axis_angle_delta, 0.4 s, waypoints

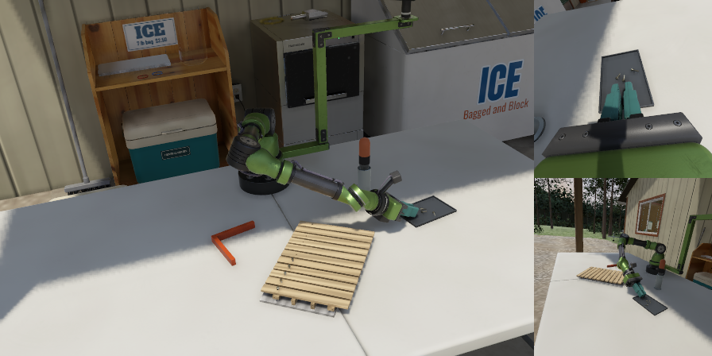R 366 328 786, -17 86 -49, 98 19 0, 10. Camera 1477 -346 1622, -85 20 -49, 27 96 -8

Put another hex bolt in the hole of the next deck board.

position: 0.0 0.0 -0.7; rotation: -0.19 -0.96 -0.19 0.1
